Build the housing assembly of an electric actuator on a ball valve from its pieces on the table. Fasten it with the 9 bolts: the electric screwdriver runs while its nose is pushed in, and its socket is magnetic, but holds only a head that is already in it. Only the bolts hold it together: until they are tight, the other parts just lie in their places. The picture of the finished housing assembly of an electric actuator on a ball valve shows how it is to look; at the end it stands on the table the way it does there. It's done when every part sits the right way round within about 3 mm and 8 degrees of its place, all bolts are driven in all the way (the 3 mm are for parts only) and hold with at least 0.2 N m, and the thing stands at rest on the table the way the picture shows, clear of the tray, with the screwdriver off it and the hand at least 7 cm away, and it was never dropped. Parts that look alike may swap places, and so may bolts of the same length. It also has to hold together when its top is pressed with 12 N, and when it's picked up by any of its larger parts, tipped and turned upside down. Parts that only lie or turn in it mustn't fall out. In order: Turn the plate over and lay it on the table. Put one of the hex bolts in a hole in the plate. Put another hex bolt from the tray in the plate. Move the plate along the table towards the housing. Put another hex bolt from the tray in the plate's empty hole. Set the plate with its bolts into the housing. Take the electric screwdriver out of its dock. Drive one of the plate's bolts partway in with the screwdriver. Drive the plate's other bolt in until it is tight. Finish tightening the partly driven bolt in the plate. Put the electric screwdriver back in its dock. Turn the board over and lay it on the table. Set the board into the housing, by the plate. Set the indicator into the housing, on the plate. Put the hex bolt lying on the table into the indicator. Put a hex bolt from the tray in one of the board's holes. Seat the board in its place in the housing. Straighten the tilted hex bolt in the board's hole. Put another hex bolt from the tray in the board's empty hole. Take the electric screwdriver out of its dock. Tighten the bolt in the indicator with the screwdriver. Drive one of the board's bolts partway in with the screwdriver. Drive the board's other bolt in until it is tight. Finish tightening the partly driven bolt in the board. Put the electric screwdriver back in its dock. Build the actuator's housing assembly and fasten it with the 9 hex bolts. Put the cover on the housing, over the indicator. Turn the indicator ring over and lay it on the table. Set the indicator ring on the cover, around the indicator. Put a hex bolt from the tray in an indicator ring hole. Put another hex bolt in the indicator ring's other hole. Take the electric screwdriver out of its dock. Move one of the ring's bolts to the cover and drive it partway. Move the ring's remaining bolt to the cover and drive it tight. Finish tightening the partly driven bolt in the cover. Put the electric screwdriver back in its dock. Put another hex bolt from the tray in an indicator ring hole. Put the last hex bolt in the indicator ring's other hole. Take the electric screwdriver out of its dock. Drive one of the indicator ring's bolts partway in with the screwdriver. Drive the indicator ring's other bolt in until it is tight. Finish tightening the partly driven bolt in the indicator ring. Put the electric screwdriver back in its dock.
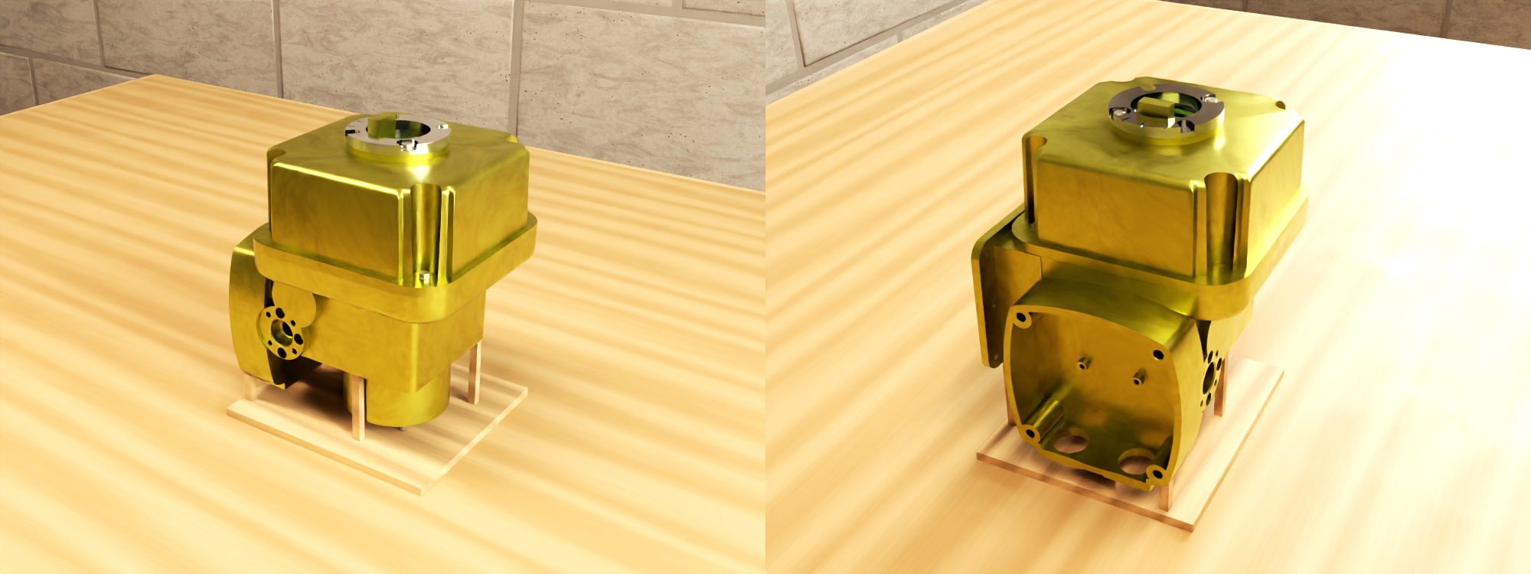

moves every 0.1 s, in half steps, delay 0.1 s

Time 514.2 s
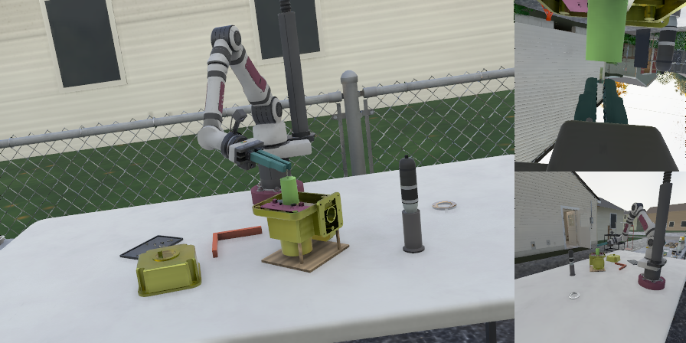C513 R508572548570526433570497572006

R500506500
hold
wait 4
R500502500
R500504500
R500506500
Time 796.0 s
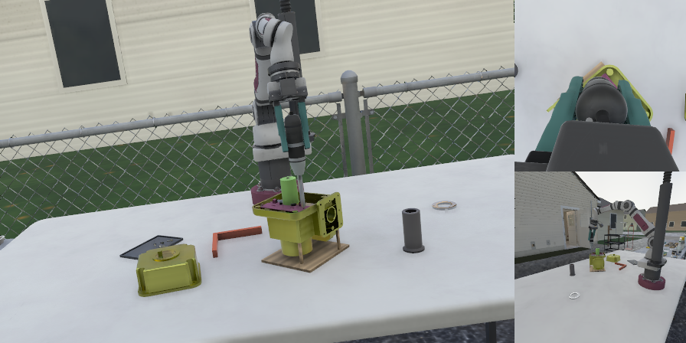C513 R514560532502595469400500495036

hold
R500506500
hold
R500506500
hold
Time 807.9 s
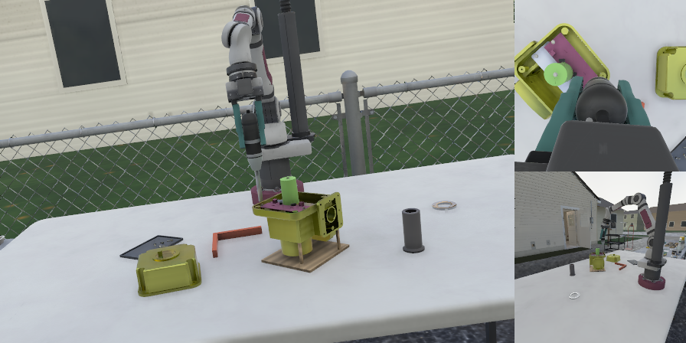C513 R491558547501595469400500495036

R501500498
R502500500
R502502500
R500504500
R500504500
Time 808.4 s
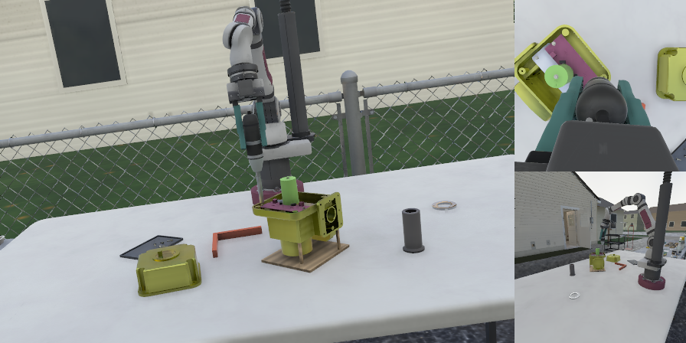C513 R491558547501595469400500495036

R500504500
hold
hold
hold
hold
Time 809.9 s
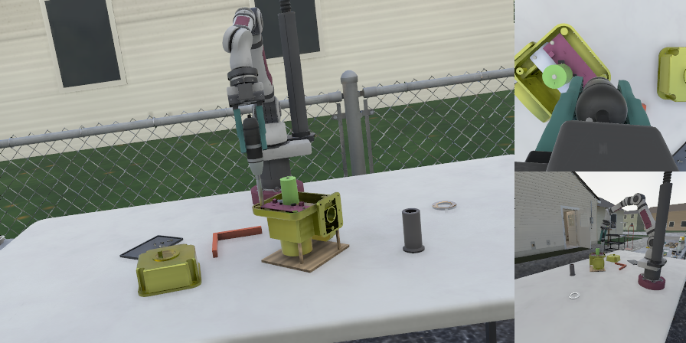C513 R491560547502595469400500495036

R500508500
hold
hold
R500508500
hold
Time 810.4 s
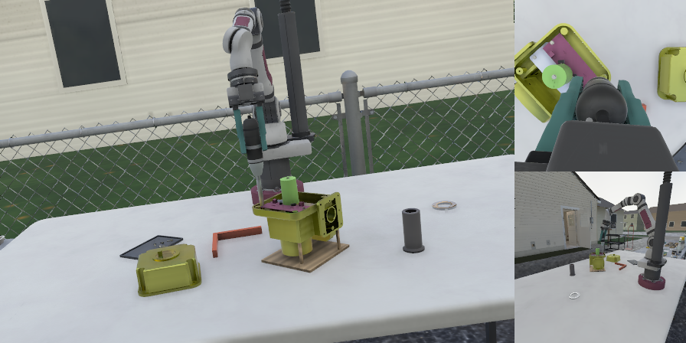C513 R491561547502595469400500495036

hold
hold
R500508500
hold
R500508500
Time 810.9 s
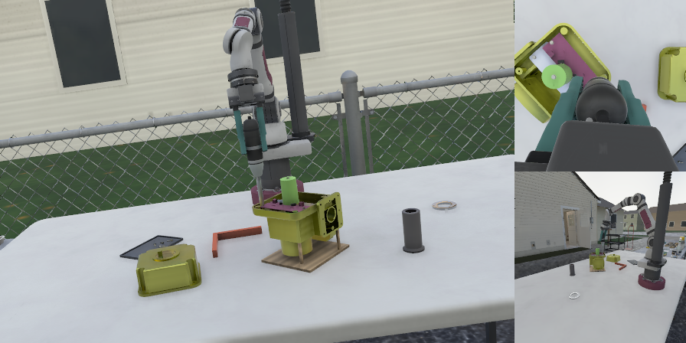C513 R491561547502595469400500495036

hold
hold
R500508500
hold
hold
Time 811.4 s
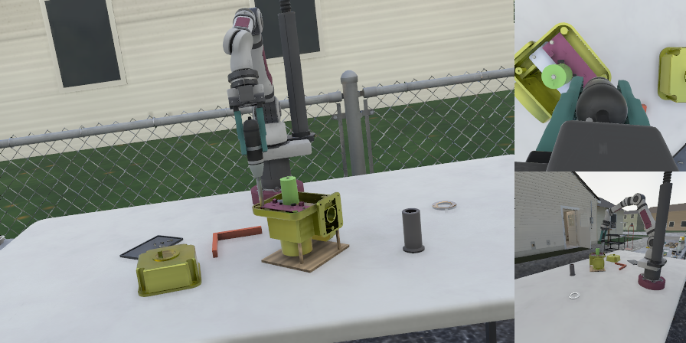C513 R491561547502595469400500494036

R498508500
hold
R500510500
hold
hold
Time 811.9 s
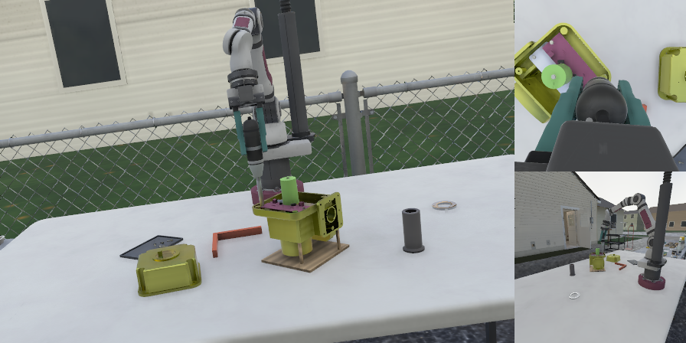C513 R491561547502595469400500495036

hold
hold
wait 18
R500508500
R500506498
R500502498
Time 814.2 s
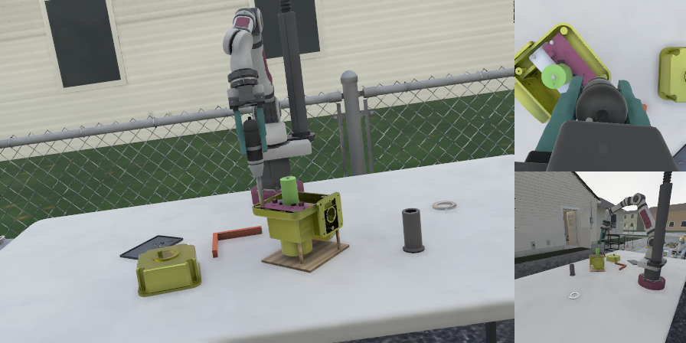C513 R491561547502595469400500495036

R500496500
R500486500
R500478500
R502462500
R506452501
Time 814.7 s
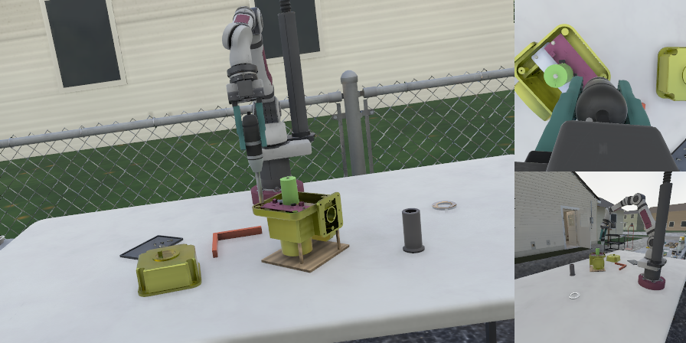C513 R491557547502595470400500495036

R518444500498498500500
R532438496498494500500
R552444492500490500500
R571456489500488498500
R585474486500488498500
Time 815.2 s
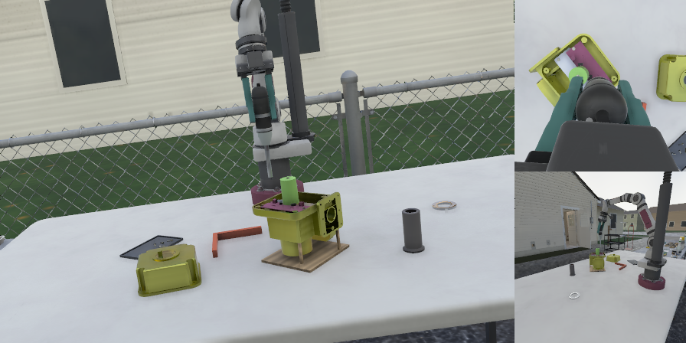C513 R503542546503595469401500489036

R595494483500486498500
R599510483498484499500
R601522484498484499500
R602528486500484498500
R602532486500484498500
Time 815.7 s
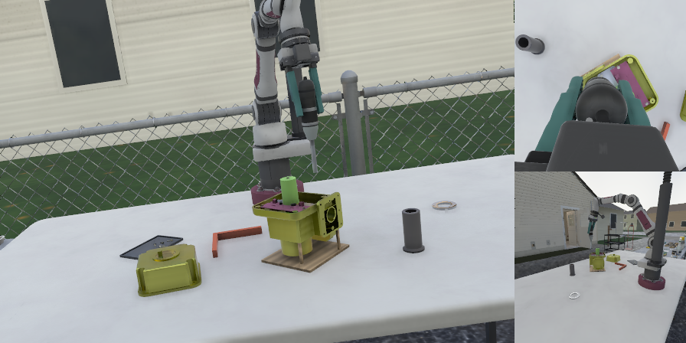C513 R530545542507595470403500475036

R600536486500484498500
R598538487500484498500
R596542487498484499500
R594548488498486499500
R590554489500486498500
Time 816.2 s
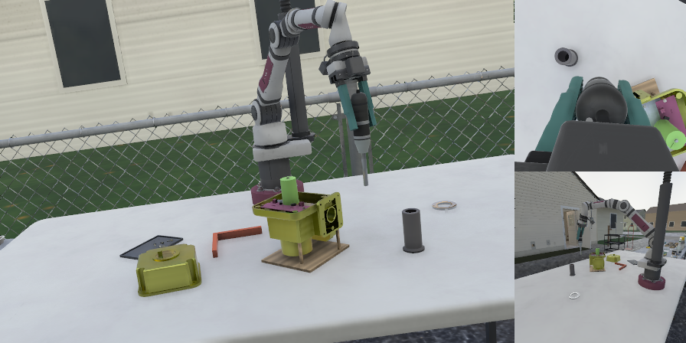C513 R557557538512595471408499462036

R584556490500486498500
R570558491500488498500
R552560494500492498500
R534560494498496499500
R518562498
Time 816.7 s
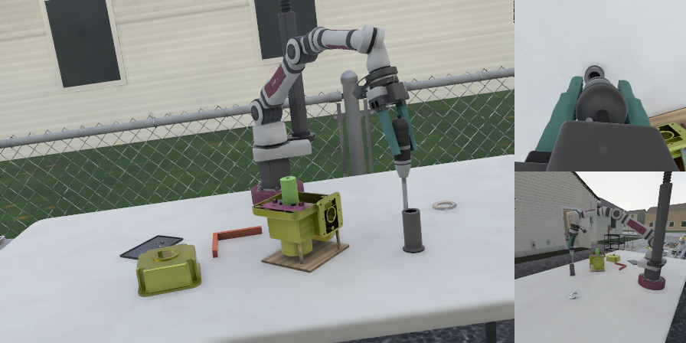C513 R573572537515595472411500454036

R506560499500498500500
R502554500
R498548499
R498540499
R498530499
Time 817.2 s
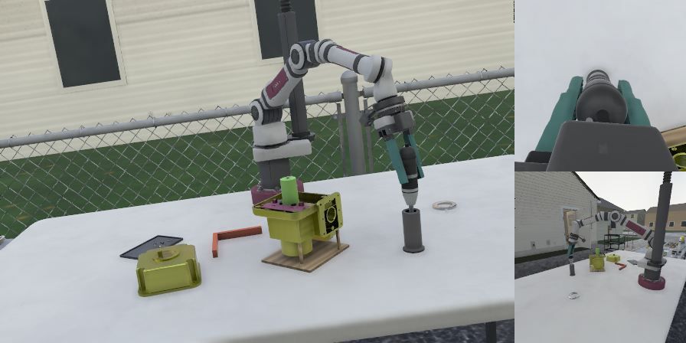C513 R575588536515595472412500453036

R498524499
R498518500
R498510500
hold
R500502498
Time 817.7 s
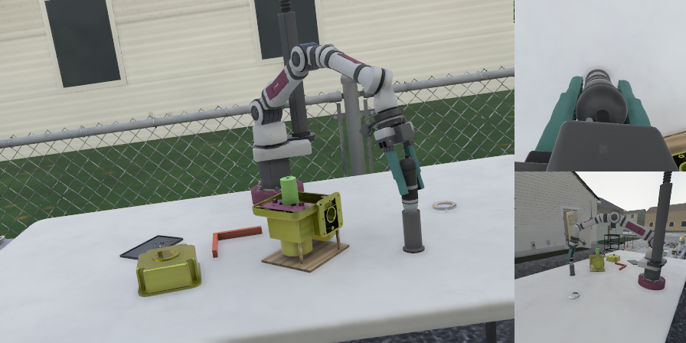C513 R574592536515595472412500453036

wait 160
R500504498498500500520
hold
hold
hold
hold
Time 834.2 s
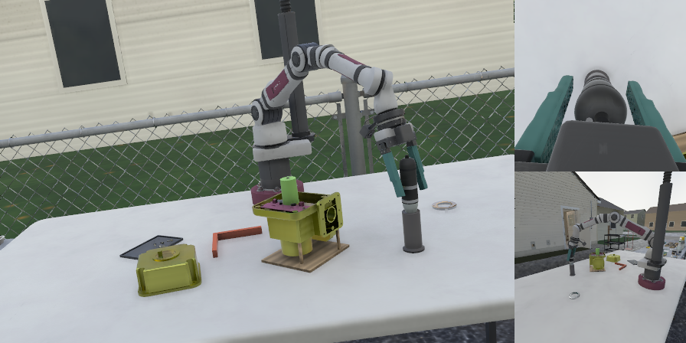C513 R574593536515595472412500453056

hold
R499498502
R496494507
R495490512
R492478518
R489466523
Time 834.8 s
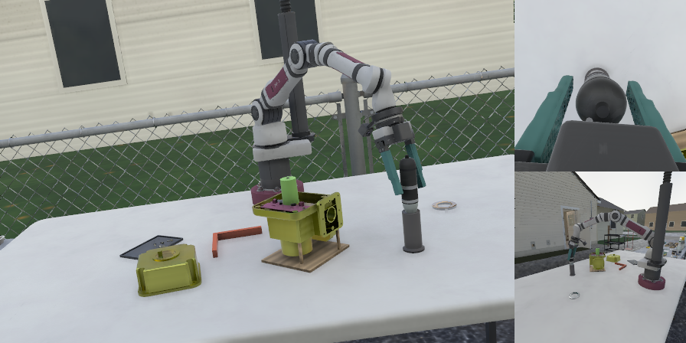C513 R573591538515595471412500453056

R482454529
R475446535502504500500
R462450540504506501500
R448460541507510502500
R432474541509516502500
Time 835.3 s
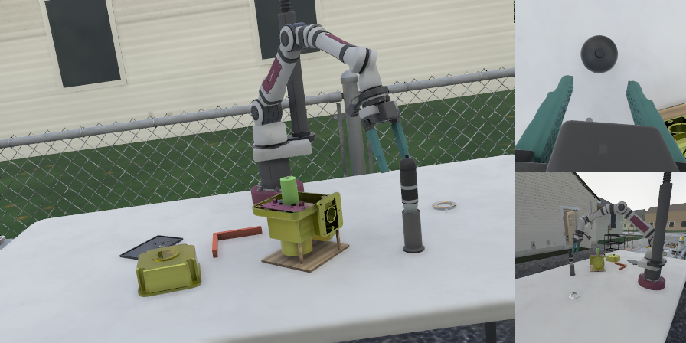C513 R567579546515595471411500455056

R419486540513522503491
R406492539515526505500
R397494535515530505500
R393496528517532504500
R395498517520534506500
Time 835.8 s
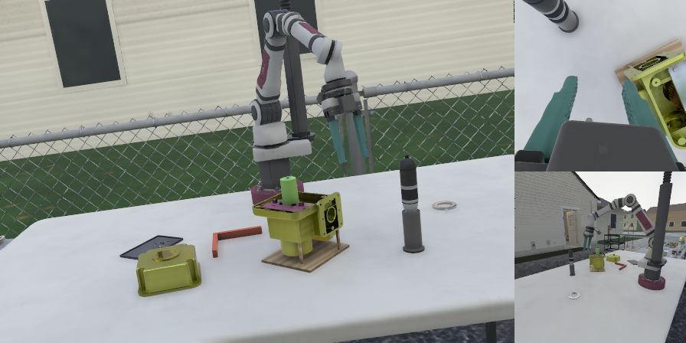C513 R542575557507598480403503478047

R397500500520536506500
R402502484519536504500
R411506472517534504500
R424510467514530505500
R441510469511522504500
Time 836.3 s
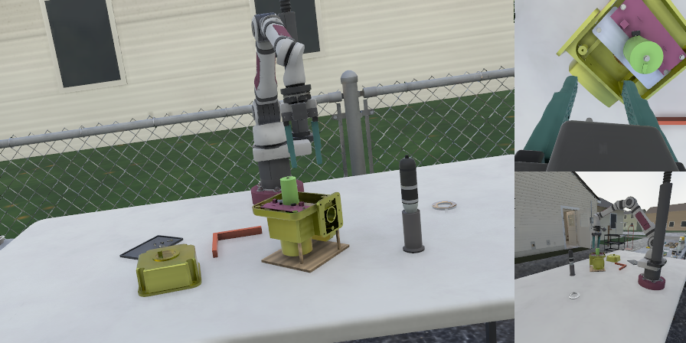C513 R518575555501600494400502507047

R457510473507516502500
R473508482502510501500
R487506489
hold
R500500498500500500500
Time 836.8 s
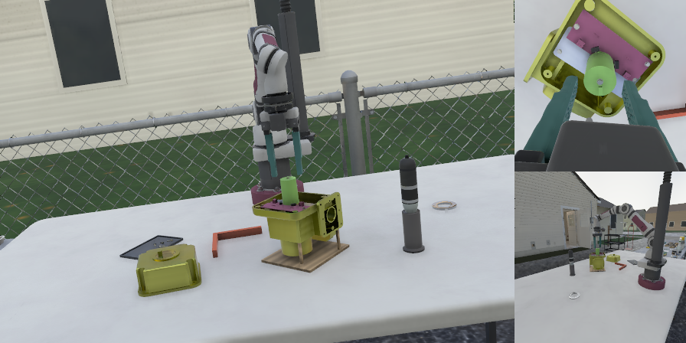C513 R507577549500600500402500520047

hold
hold
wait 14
R500504500
R502516500
R502524500
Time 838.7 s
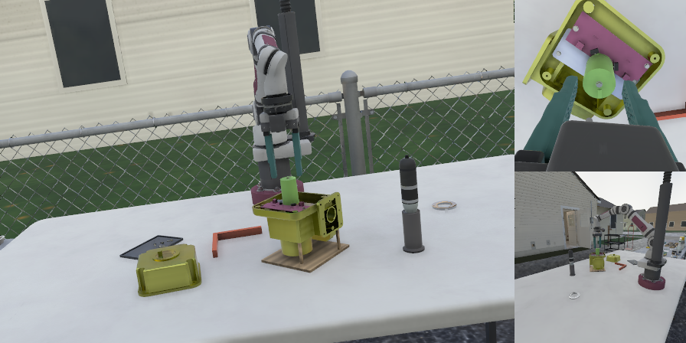C513 R508578548500600500402500520047

R500524502
R500520500
R500516500
R500512500
hold
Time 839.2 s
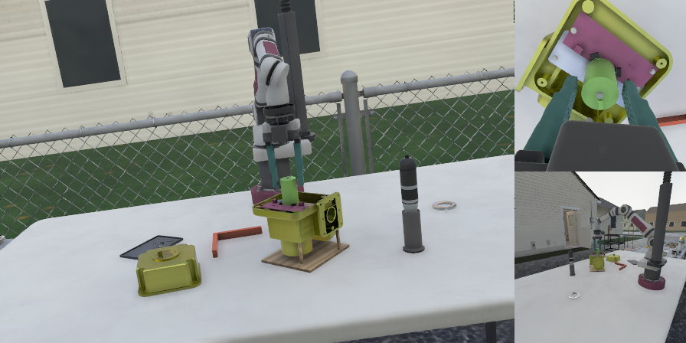C513 R508583549500600500402500520047

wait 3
R500500500500500500460
R500500500500500500460
R500500500500500500460
R500500500500500500460
R500500500500500500490
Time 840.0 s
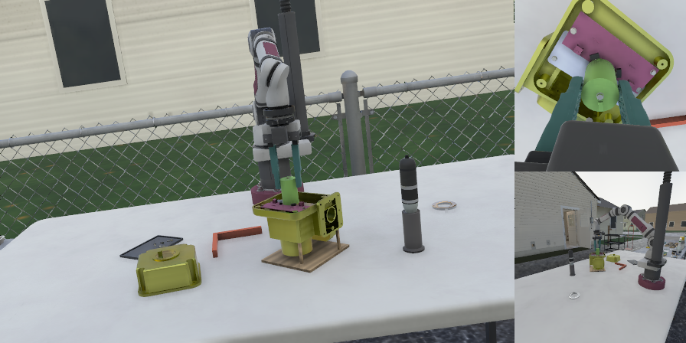C513 R508584548500600500402500520035

R500500500500500500490
R500500500500500500490
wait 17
R500500500500492500500
R500500500500486500500
R500500500500482500500
R500500500500486502500
hold
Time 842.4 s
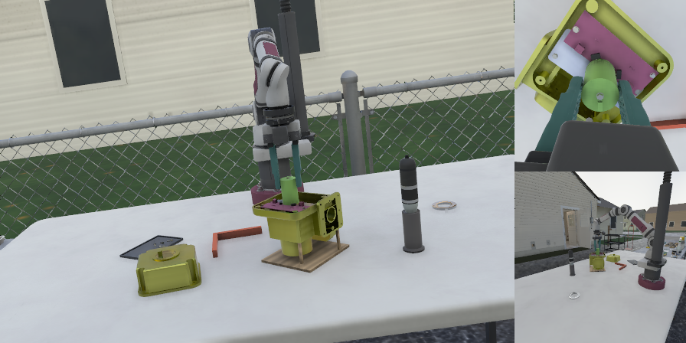C513 R508584548500600500401500512036

hold
hold
R500500500500496500500
R500500500500490500500
R500500500500484500500
R500500502500482500500
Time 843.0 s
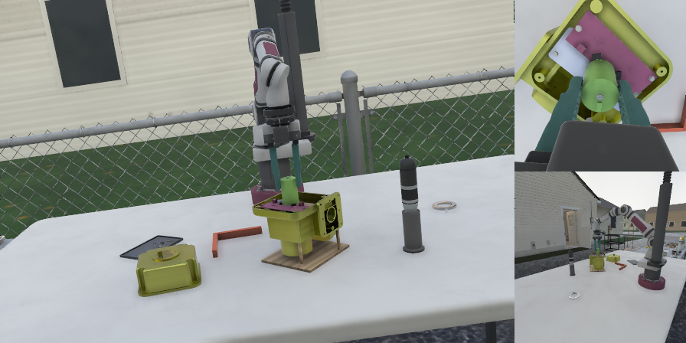C513 R508584548500600500400500507036

R500500502500486502500
hold
hold
hold
hold
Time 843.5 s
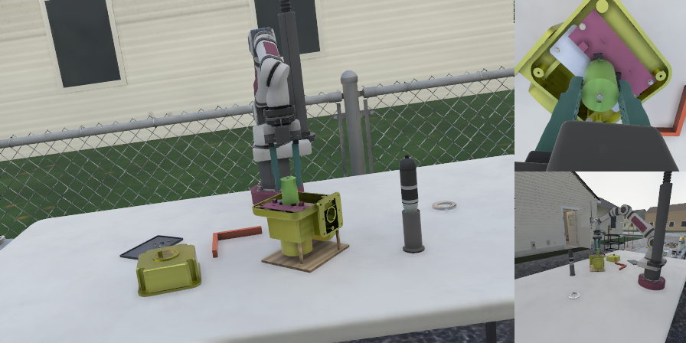C513 R508584548500600500400500501036

R500500500502490500500
R500500500500482500500
R500500500500482500500
R500500500500488500500
hold
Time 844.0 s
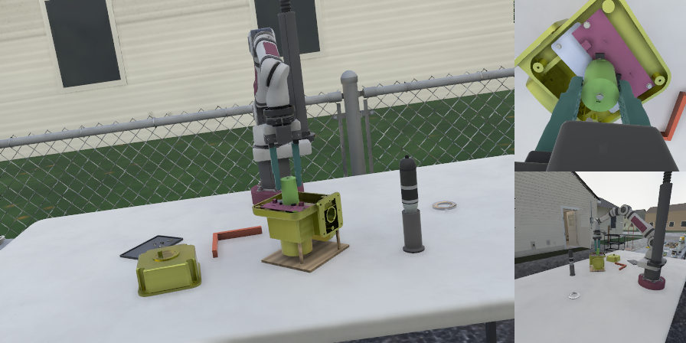C513 R508584548500600500400500491036

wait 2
R500500500500496500500
R500500500500490502500
R500500500500482502500
R500500502500480500500
hold
